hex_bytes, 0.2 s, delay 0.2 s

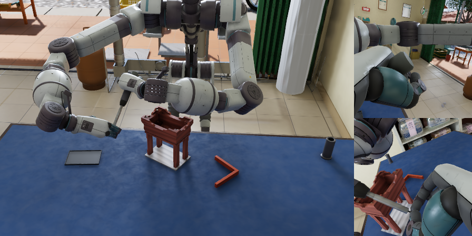R -248 824 1168, 39 63 67, 86 1 -51, 0, tips 24 50 133, 28 66 135, 9 54 87. L -187 742 1356, -6 66 75, 93 30 -20, 0, tips 47 -80 126, 30 -52 80, 7 -50 80. Base. Camera 1803, 0 55 83, 100 0 0

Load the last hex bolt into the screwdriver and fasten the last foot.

800800800800800800FFF8007F3800800800800800800800800800800800800800FFF80080080080080080080E80B80C800800800
